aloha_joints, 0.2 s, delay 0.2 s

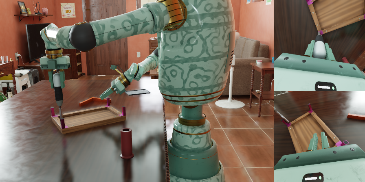R joints 46 18 -90 103 9 -75 -84, 442 52 99, 73 37 -57, 45 -89 0, 14. L joints 77 50 -75 90 113 -108 0, 512 305 213, 1 -2 -100, -95 -30 0, 32. Torso joints 370. Base. Camera -227 1250 483, 36 -90 -26, -93 -37 -3
[1.336, 0.880, -1.306, 1.571, 1.981, -1.889, -0.003, 0.29, 0.805, 0.310, -1.571, 1.806, 0.148, -1.309, -1.464, 0.12, 0.370, 0.000, 0.000, 0.000]

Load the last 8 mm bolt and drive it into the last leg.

[1.321, 0.887, -1.303, 1.569, 1.966, -1.874, -0.017, 0.21, 0.803, 0.310, -1.571, 1.807, 0.146, -1.311, -1.462, 0.12, 0.371, 0.000, 0.000, 0.000]
